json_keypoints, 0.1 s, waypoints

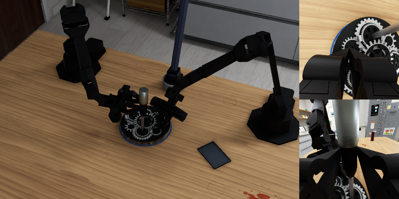R 333 11 177, -13 99 -1, 99 13 -2, 29. L 294 59 37, 41 -23 -88, -5 -97 23, 0. Camera 1323 502 1231, -66 -31 -68, -41 91 -1
{"right": {"points": [349.4, -108.3, 177.5, 309.3, 7.3, 177.2, 357.5, 13.8, 176.3]}, "left": {"points": [244.5, 86.8, 143.1, 293.6, 49.4, 39.7, 294.7, 68.8, 35.1]}}

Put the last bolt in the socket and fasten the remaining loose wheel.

{"right": {"points": [349.5, -108.4, 176.6, 314.2, 7.9, 177.5, 352.9, 13.1, 176.8]}, "left": {"points": [246.0, 85.2, 143.9, 294.0, 48.2, 39.8, 295.0, 67.6, 35.3]}}
